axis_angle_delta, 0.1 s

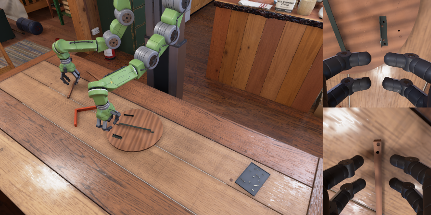R 410 -395 798, 0 0 -100, -58 81 0, 34, tips 18 -25 147, 18 25 147, -18 25 147, -18 -25 147. L 588 129 842, -12 -3 -99, 99 7 -12, 14, tips 18 15 130, 18 -15 131, -18 -15 130, -18 15 131. Base. Camera 1112 807 1710, -61 -42 -68, -56 83 0

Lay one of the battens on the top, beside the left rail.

right position: 0.3 0.3 -1.3; rotation: 0.17 -0.97 0.19 0.1; thumb: 0.0 0.0 0.0; index: 0.0 0.1 0.0; middle: 0.0 0.0 0.0; ring: 0.0 0.0 0.0
left position: 0.0 0.0 0.0; rotation: -0.30 0.22 0.93 0.1; gripper: 1.3; thumb: 0.0 -0.1 0.0; index: 0.0 0.0 0.0; middle: 0.0 0.0 0.0; ring: 0.0 0.0 0.0
base: 0.0 0.0 0.0
